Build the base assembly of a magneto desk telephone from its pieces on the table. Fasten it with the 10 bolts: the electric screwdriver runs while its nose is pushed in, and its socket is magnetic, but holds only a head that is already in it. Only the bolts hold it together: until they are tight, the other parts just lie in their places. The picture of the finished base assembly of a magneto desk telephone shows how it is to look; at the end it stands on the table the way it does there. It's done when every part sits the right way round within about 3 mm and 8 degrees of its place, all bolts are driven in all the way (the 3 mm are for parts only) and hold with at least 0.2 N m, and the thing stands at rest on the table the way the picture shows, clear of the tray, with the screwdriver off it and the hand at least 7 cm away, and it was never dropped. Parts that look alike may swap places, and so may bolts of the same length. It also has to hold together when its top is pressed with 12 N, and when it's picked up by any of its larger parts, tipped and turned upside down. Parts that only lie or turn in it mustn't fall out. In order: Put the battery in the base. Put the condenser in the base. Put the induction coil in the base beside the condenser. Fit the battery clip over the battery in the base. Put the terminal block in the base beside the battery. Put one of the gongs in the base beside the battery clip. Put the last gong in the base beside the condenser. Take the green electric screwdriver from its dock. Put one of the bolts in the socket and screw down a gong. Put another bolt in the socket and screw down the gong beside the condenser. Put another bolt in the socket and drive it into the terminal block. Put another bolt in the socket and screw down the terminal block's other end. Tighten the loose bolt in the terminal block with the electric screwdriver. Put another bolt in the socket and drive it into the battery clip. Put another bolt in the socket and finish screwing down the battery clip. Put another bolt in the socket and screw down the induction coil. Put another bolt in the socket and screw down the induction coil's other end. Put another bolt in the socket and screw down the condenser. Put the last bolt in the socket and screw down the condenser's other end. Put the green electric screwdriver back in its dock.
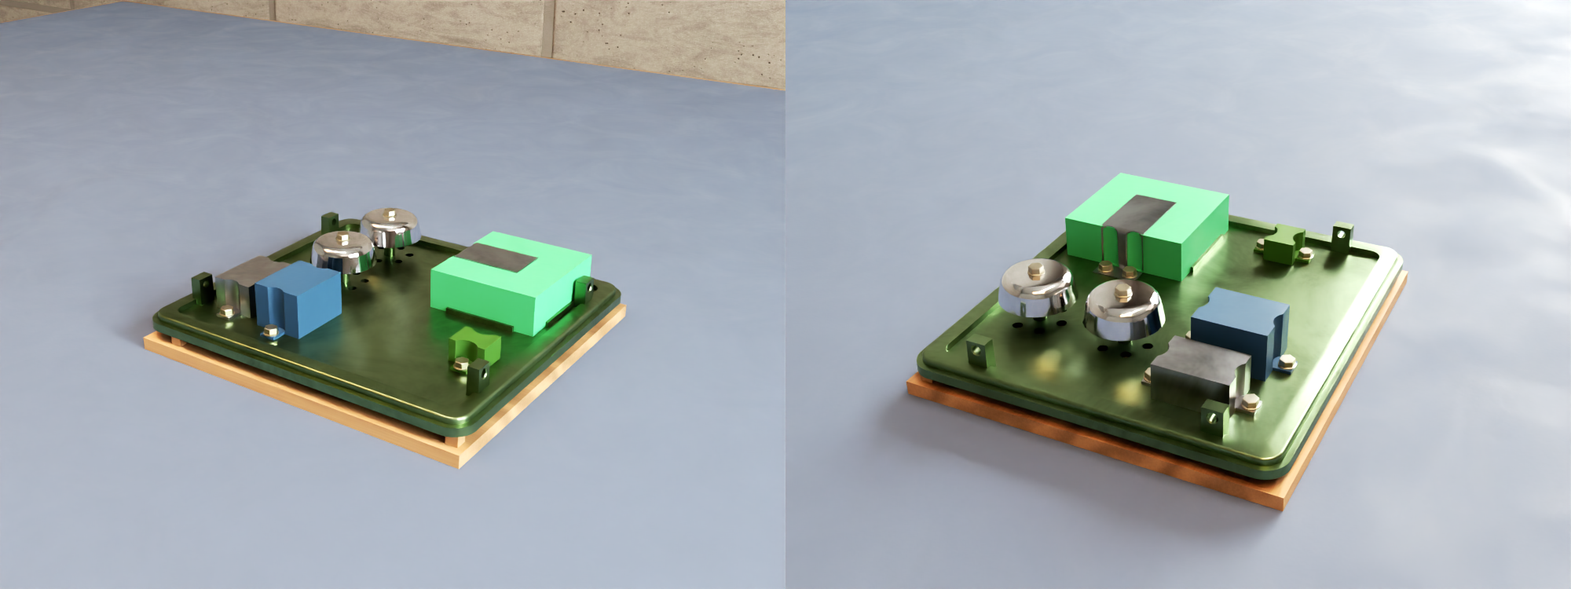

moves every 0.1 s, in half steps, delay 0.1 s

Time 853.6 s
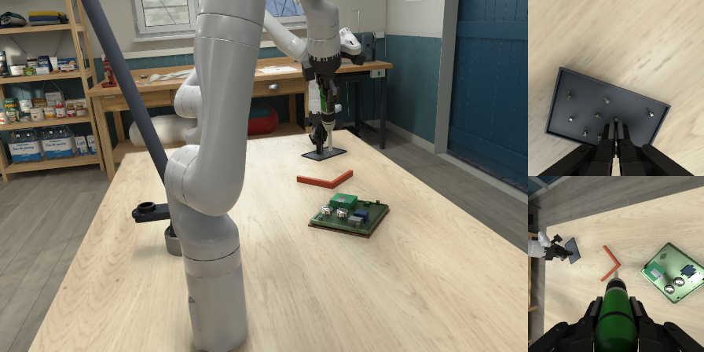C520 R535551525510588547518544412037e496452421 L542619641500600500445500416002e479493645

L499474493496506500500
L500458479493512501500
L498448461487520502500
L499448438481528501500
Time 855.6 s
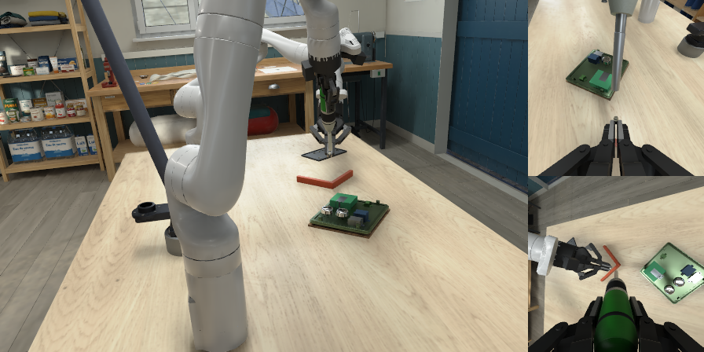C520 R534551525510588547518544412037e496452421 L539593554487573433401496515002e488520655

L499488472493506496500
L499494488
L498498495498502499500
L500498500
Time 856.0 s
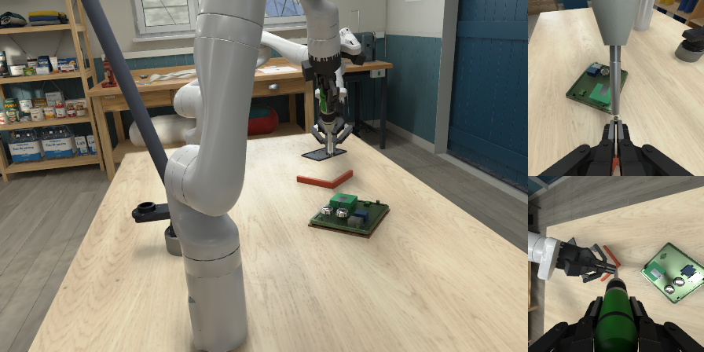C520 R535551525510588547518544412037e496452421 L539591548486570430402500519002e491523655

hold
hold
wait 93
L500498500
L501496498
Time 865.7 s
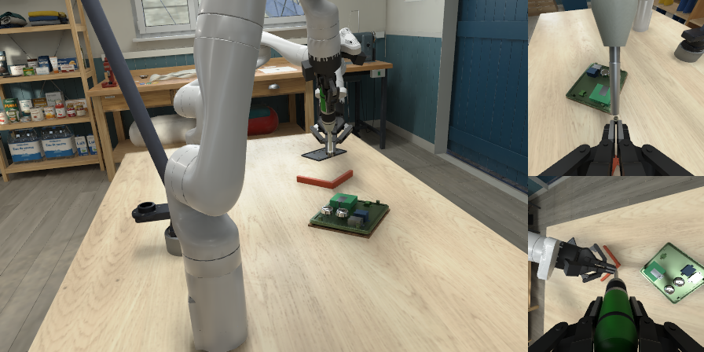C520 R535551525510588547518544412037e496452421 L539591549486570430402500520002e491523655

L500494496497500501500
L500494496
L499496497
L501496498
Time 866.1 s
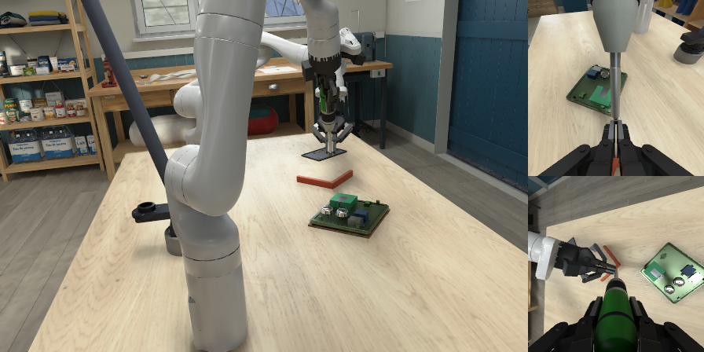C520 R535551525510588547518544412037e496452421 L539590548486569429402500520002e491523655

L499496497
hold
L498498499
L500498500
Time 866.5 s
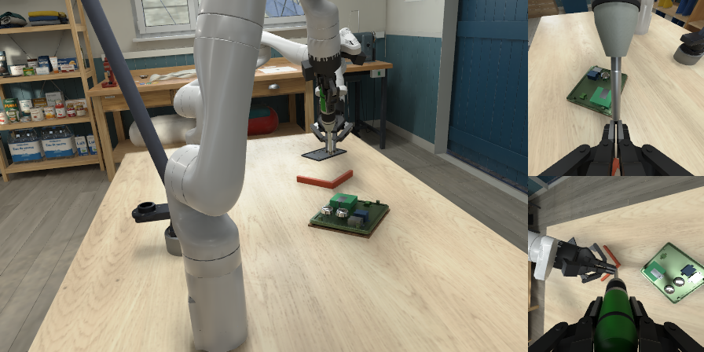C520 R534551525509588547518544412037e496452421 L539589548486569429402500520002e491523655

hold
hold
hold
L498498499498500499500
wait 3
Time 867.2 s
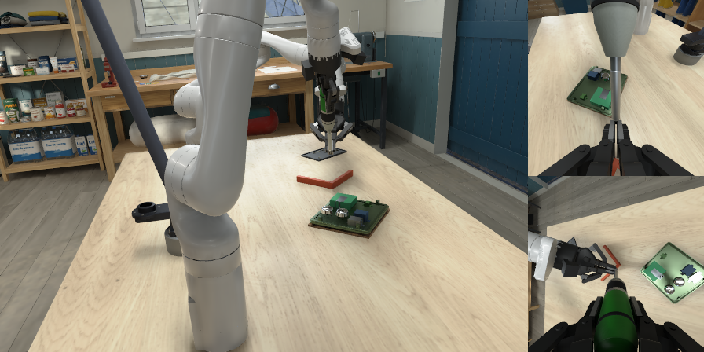C520 R534551525509588547518545412037e496452421 L539589548486569429402501519002e491523655

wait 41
L501498498
L501496498
L500492496
hold
L498492495
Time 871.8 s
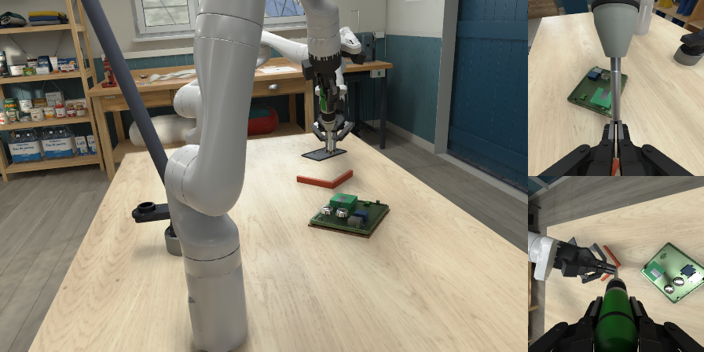C520 R534551524509588547518545412037e496452421 L539589547486569429402500519002e491523655

L498492495
hold
hold
hold
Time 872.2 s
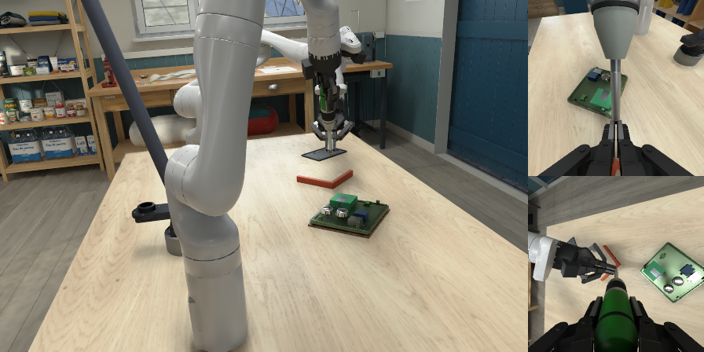C520 R534551524509588546518544412037e496452421 L539588547486569429402500520002e491522654

hold
L500498500
L500500500
L500502500
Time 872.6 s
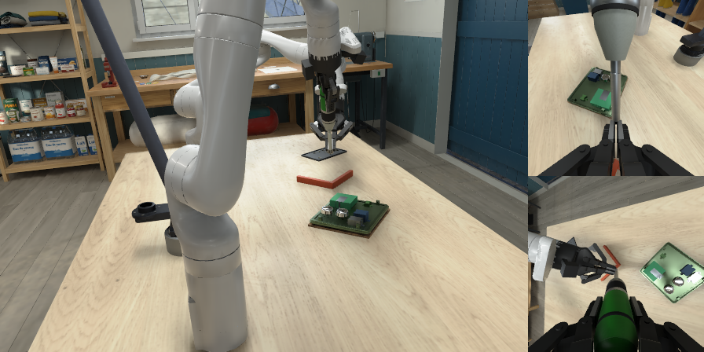C520 R534551524509588547518544412037e496452421 L539588547486569429402500520002e491522655

L500502500
hold
hold
hold
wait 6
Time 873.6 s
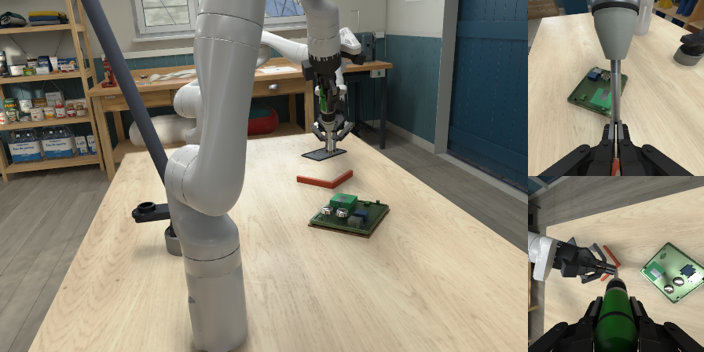C520 R534551525510588546518544412037e496452421 L539589547486569429402500520002e491523655

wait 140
L500500500500500500514
L500500500500500500508
hold
R500498500
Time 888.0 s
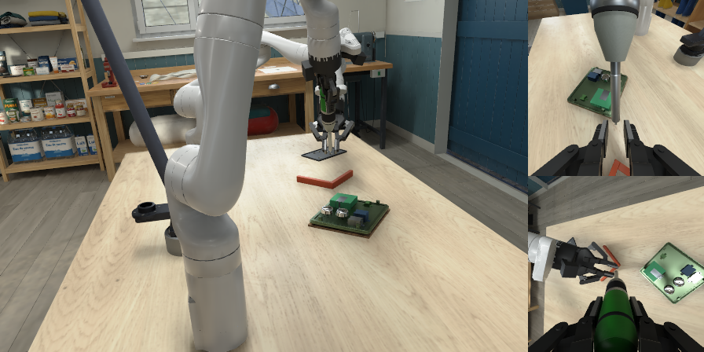C520 R535552525510588546518544412037e496452421 L539589547486569429402501520019e491523655

hold
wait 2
L501500503
R498494499 L501500507
R496488495499500502500 L505496512
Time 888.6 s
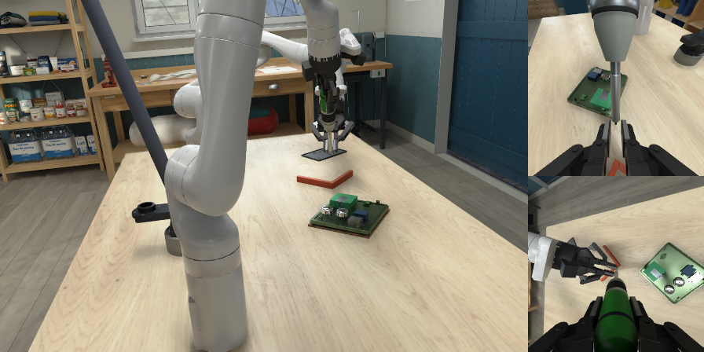C520 R535552525510588546518544412037e496452421 L539589547486569429402500520014e491523655

R489478492496500500500 L512494511502500501500
R481464481491500500500 L520496497504500500500
R472450471487500502500 L525500475507500499494
R468444453484500505500 L527508449508500498500
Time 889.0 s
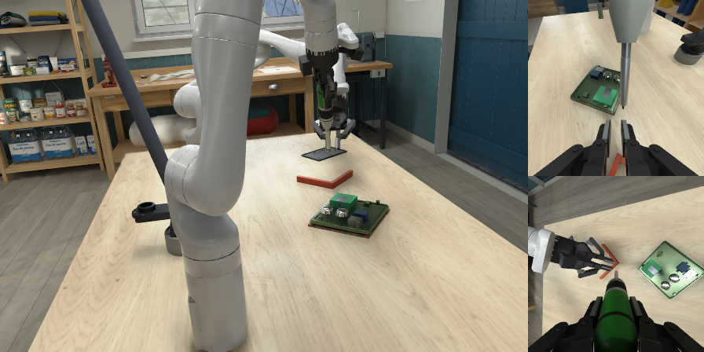C520 R532548523509590543518541411037e494451420 L542588549486570429402500519014e492522654

R469448440479500505500 L530516428508500498500
R478472431478500504500 L525524411510500499500e575482440
R495500429475500505500 L523528406511500497500
R516534436475500505500 L520536404509500496500
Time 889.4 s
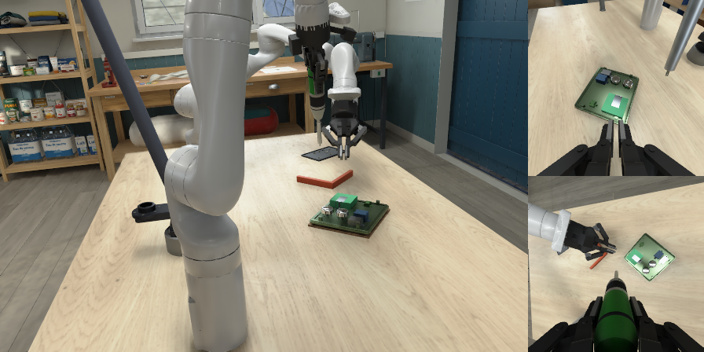C520 R526538509506596528517527405037e488449416 L548592532486575435402499520006e510517640

R533558447477500506500 L518544407508498498500
R541580461477500506500 L514552415508498498500
R544584474479500505500 L512554427509498496500
R536578488482500504500 L511554447508498498500
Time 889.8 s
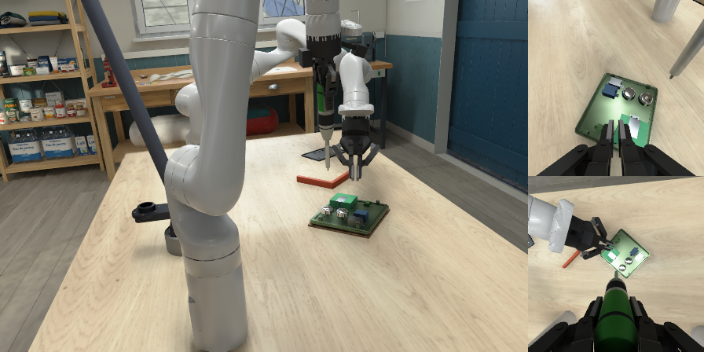C520 R531549499503599513516513402037e494451421 L551600515487578439402499520006e521515628

R529572497486500501500 L507550465505498498500
R519556503490500501500 L504544484
R512540504493500501500 L501536494501500498500
R505522503 L500528500
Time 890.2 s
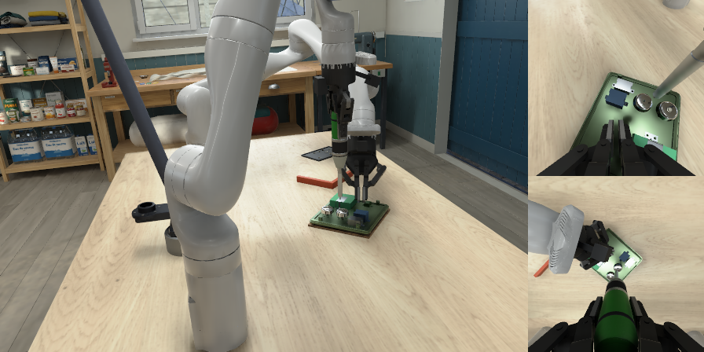C520 R538565498500600502516502401037e504456431 L553611506488581442402499519006e529517618

R501512503 L499518497
L500512500
L502510501
L499508502
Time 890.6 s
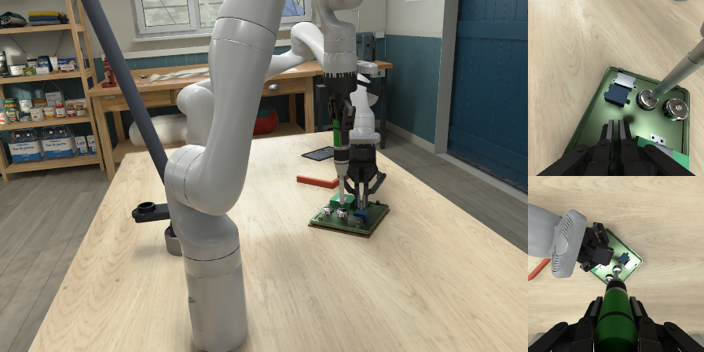C520 R539568499501600501516501401037e505458433 L553615506488581442402500520006e530519617

hold
hold
hold
R500498500
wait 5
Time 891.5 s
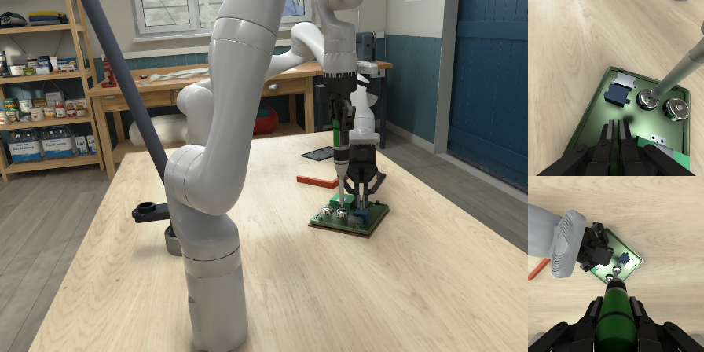C520 R538568499501600501516501401037e505458433 L553615506488581442402500519006e530519617

hold
hold
hold
hold
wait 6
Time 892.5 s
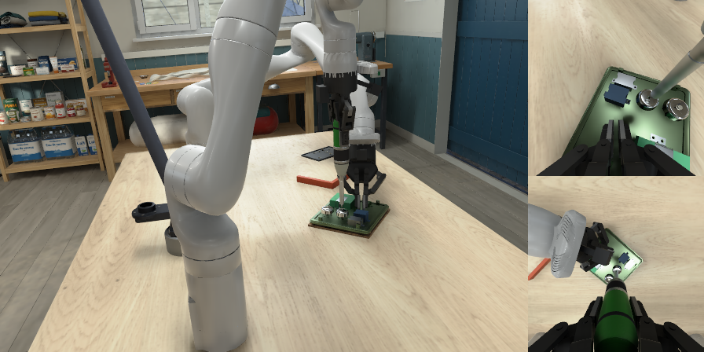C520 R538568499501600501516501401037e505458433 L553615506488581442402500519006e530519617

hold
hold
hold
hold
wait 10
